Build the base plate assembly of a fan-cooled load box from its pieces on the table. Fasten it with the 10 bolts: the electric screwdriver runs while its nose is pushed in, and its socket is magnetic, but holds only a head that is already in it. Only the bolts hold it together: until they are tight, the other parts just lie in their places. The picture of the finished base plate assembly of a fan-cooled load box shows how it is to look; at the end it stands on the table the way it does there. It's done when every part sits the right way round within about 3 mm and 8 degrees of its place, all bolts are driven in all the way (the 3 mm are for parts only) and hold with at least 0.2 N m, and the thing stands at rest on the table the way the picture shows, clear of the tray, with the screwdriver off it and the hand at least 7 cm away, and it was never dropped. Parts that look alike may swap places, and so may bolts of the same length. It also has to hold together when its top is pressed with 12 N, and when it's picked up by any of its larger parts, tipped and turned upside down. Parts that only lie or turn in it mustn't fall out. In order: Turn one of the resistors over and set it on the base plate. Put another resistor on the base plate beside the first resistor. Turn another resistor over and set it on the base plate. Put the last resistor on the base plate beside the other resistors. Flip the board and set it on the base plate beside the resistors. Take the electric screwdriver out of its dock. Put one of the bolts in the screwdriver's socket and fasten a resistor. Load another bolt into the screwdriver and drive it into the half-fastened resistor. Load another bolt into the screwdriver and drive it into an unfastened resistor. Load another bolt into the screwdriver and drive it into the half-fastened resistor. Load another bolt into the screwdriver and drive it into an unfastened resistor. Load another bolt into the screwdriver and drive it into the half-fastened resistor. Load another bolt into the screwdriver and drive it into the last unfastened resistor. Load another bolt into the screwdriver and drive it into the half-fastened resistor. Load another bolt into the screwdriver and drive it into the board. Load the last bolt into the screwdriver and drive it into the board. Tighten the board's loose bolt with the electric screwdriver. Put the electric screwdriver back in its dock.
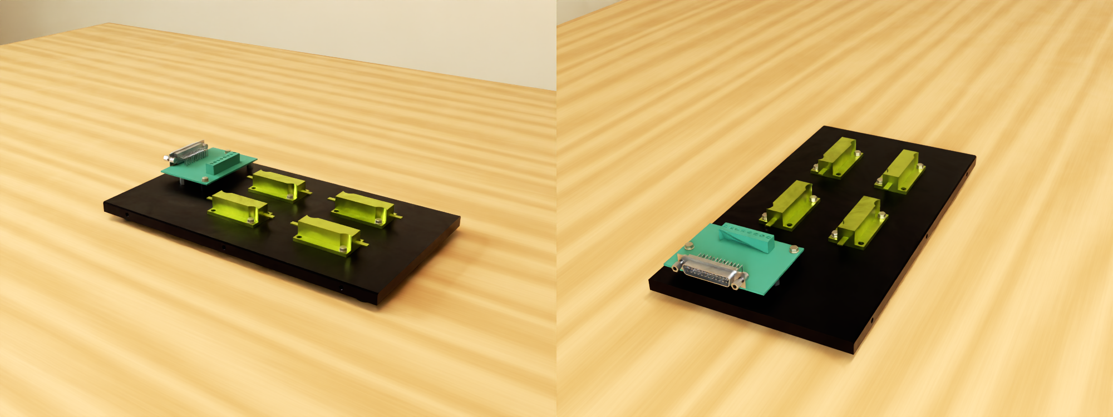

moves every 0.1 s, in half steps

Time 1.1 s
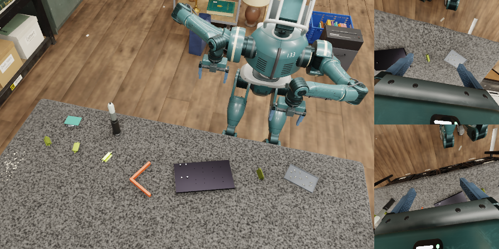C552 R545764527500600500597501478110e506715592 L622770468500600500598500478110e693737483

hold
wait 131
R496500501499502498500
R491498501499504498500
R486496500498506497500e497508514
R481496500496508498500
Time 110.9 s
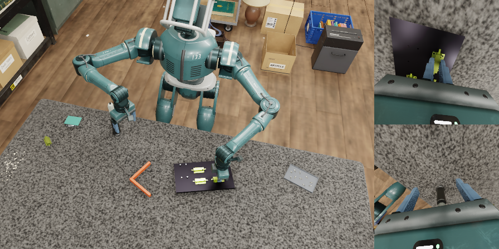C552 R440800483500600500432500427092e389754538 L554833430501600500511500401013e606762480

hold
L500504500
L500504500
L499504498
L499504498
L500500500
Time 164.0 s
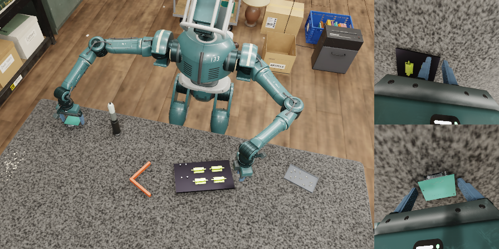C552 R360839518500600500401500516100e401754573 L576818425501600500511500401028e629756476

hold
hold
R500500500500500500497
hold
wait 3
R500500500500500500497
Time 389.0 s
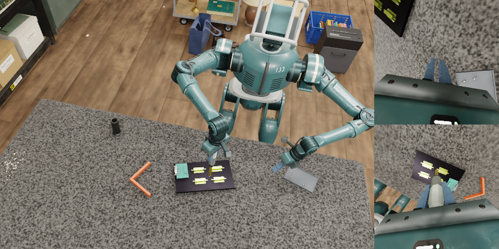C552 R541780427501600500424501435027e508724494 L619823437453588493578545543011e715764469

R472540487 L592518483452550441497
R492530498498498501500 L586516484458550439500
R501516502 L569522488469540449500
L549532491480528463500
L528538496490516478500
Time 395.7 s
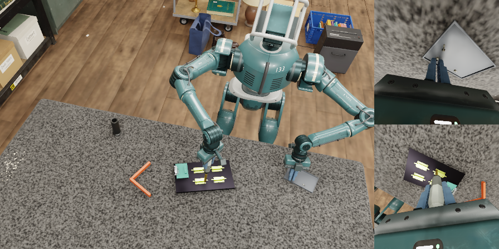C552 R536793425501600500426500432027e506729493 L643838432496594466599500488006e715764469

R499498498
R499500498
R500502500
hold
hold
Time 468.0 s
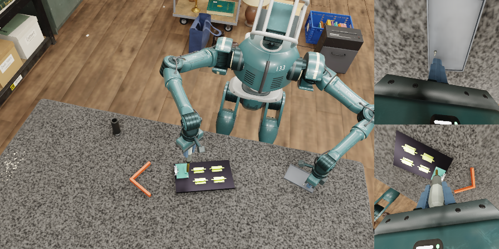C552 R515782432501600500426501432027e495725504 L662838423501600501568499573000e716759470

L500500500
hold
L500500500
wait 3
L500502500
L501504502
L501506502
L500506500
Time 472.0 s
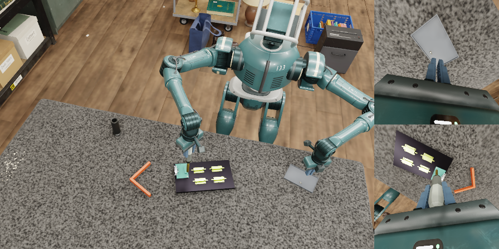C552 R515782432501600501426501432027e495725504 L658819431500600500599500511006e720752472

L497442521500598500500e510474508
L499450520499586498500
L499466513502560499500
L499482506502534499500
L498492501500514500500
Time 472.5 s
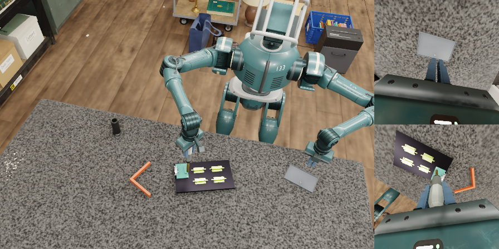C552 R515782432501600500426501432027e495725504 L657808435501600500585499448006e722748474

L498498501500504500500
L500500500
hold
hold
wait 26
L500502500500496500500
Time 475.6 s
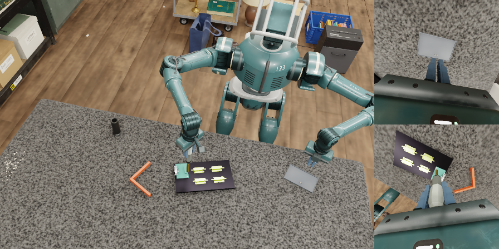C552 R515782432501600501426501432027e495725504 L657808436501600500585499447006e722748474

L499508496500484500500
L497514492500466500500
L497526488500442500500
L497534485500422500500
L500538481500412500500
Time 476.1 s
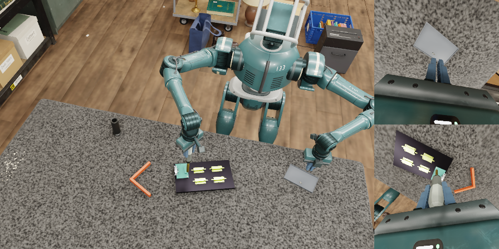C552 R515782432501600501426501432027e495725504 L656814432501600500600499493006e720750472

L500540481500408500500e492510491
L500538481498406501500
L501538483498408501500
L499540484500412500500
L497544485500422500500
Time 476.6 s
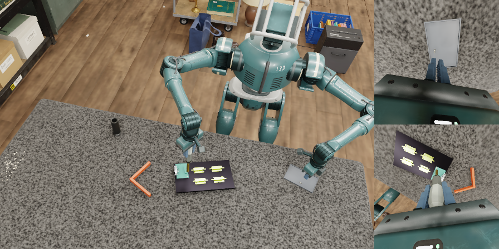C552 R515781432501600500426501432027e495726504 L656824428500600501577499564006e717754469

L497546488500446500500
L500544493500468500500
L499534498
L498522501498496501500
L500510500
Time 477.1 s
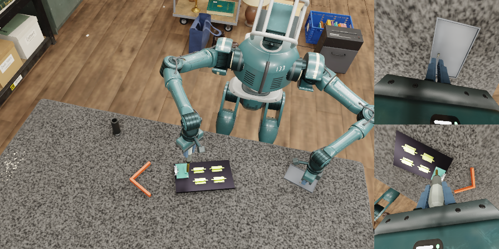C552 R515782432501600501426501432027e495726504 L656834426500600501555499583006e715758468

L501504502
hold
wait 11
L500504500499500498500
L501510502
L501514502
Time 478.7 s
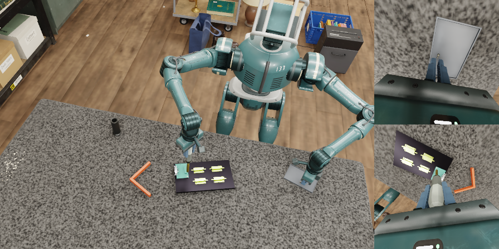C552 R515782432501600501426501432027e495726504 L656835426501600500556499583006e715759468

L500512500
L500510500
L502510499
L502510499
L501508502
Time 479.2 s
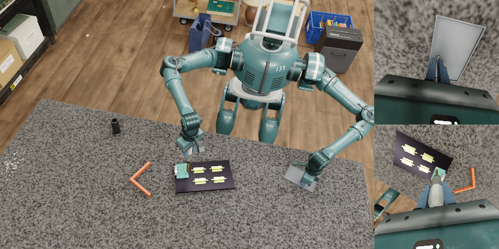C552 R515782432501600500426501432027e495726504 L656838426501600500556499583006e715760468

L499506503
hold
L500504500
L500506500
L500500500
hold
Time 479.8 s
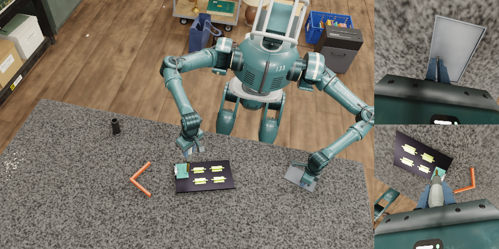C552 R515782432501600500426501432027e495726504 L656839426501600500556499583006e714760468

hold
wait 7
L500500500500500500497
hold
hold
hold
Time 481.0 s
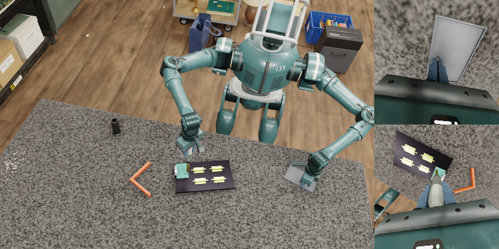C552 R515782432501600501426501432027e495726504 L656839426501600500556499583002e714760468

L501496502
L501484502
L494470502502500503500
L477458505505498511500
L454454511509494525500
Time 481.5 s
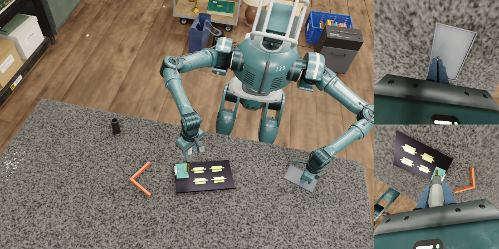C552 R515782432501600501426501432027e495726504 L653832427495600503555501584002e715759468

L421460518516490542500
L397470525522488555500
L383474526525488560500
L379472527527488563500
L379470527530490564500
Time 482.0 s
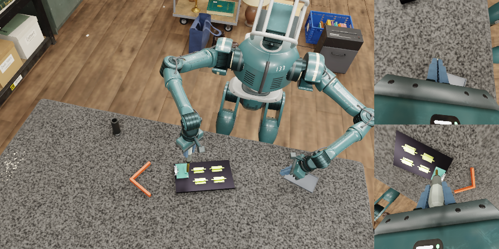C552 R515782432501600501426501432027e495726504 L624824434445581520543507590002e714764468

L381470526532490563500e474548493
L381468526531490561500
L382466525532492560500
L390468522530494557500
L402474522527494549500
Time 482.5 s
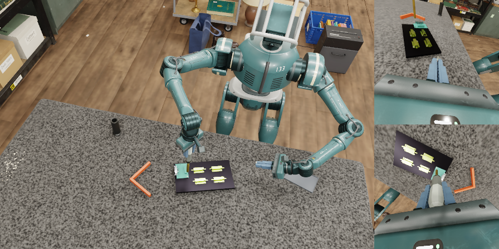C552 R515781432501600500426501432027e495726504 L594815440412534532534501594002e703780467

L413482524518496534500
L426490525509498518500
L446496519
L467500512
hold
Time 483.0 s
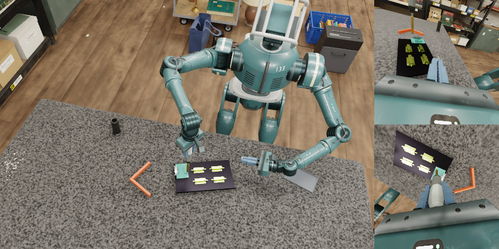C552 R515782432501600501426501432027e495726504 L579813445408521533533498594002e693789467

L497500502
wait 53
R503496501
R514490503
R528480506
R552464509
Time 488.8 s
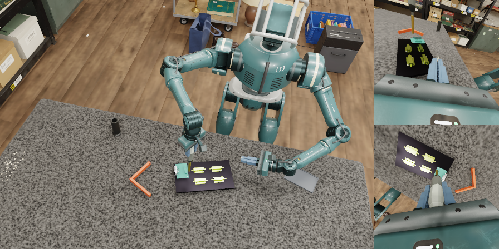C552 R518780433501600501426501432027e496725504 L579813445408521533533498594002e693789467

R571452513
R583448513500502500500
R586452515500506500500
R593460518500514500500e532466486
R599470523500524500500
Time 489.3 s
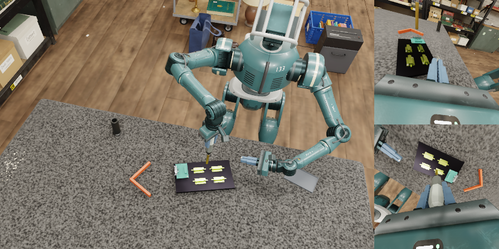C552 R537769436500600500424500435027e502717501 L579813445408521533533498594002e693789467

R602482524500532500500
R601492522500536500500
R602494521502538499500
R600492521500536500500e553472479 L500500500
R591496519499532498500
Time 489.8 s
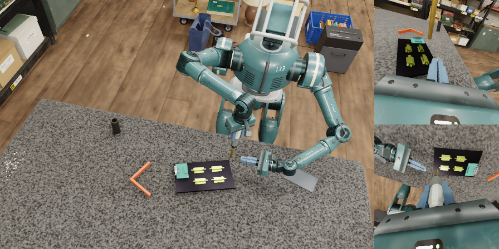C552 R567765443500600500407500464027e515710495 L579813445408521533533498594002e693789467

R575504515499528498500
R545512511500518500500
R519512507500508500500
R504506502
R500500500
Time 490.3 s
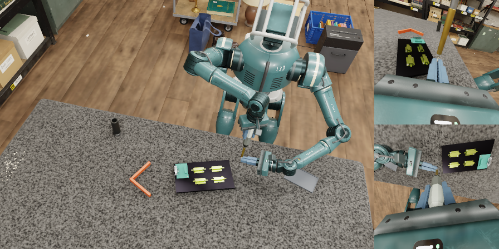C552 R578767445501600500403500478027e521709493 L579813445408521533533498594002e692789467

hold
hold
hold
hold
R500498500500502500500
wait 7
R500500500
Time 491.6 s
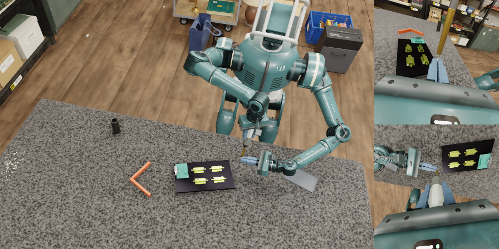C552 R578767445501600500402501478027e521709493 L579813445408521533533498594002e693789467

R497506502
R494512506
R493512504
R497510502
R502506499
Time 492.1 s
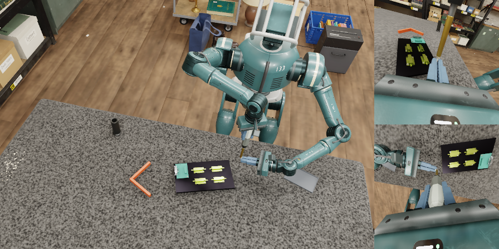C552 R578770446501600500402501478027e519710493 L579814445408522533533498594002e693789467

R504504499
hold
R504504499500496500500
R503504501500478500500
R499504503500458500500
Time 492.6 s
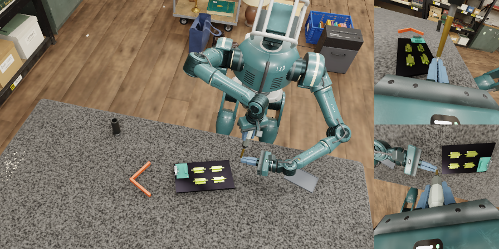C552 R578770446500600500405500468027e520710492 L579814445408522533533498594002e693789467

R497504502501450497500
R498504501502448499500e493510497
R501504502500448500500 L500496500501500502497
R501504502500450500500 L502496499501500502504
R501504502502468499500 L500496500
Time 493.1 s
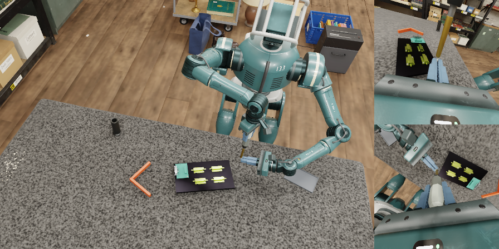C552 R578770445501600500429500430027e519713491 L579814445408522533533498594002e692789467

hold
hold
hold
R499504503
hold
hold
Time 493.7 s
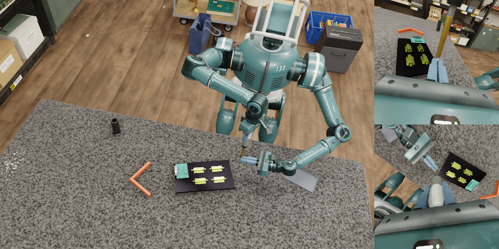C552 R578770445501600500430501429027e518713491 L579813445408522533533498594002e692789467

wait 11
R501502502
R501500502
R498498501501494502500
R498498501501474502500
R500500500500456500500
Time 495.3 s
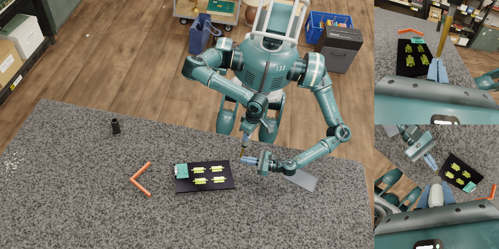C552 R578769445500600500440500420027e519713491 L578813445408521533533498594002e692789466

R501502502500450500500
R501502502500454500500
R501500502500474500500
R500500500502492499500 L500500500
hold
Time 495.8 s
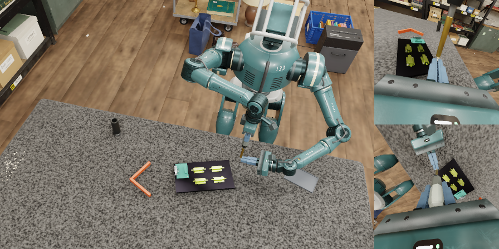C552 R578770445501600501462501407027e518715490 L578813445408521533533498594001e692789467

hold
hold
hold
hold
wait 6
L500500500498500501515
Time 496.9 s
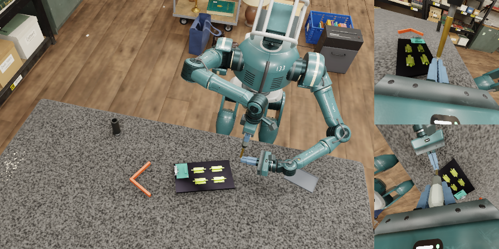C552 R578770445501600501462501407027e518716490 L578813445408521533533498594002e692789467

L500500500498500501508
L501500502500500500500
hold
R500494500
R500490500
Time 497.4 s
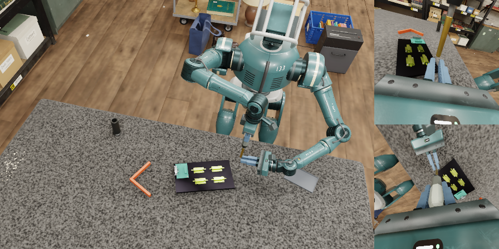C552 R578769445501600501462501407027e518716490 L579813445408521533533499594010e693789467

R500482500
R500476500
R500474500
R500478500
R500484500
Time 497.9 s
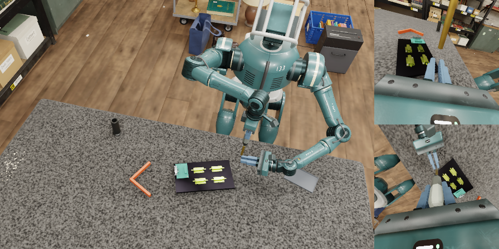C552 R578764445501600501462501407027e518714491 L579813445408521533533499594010e693789467

hold
hold
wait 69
R498498501
R491496504 L511500495
R477494508e483492514 L523500492502500499503
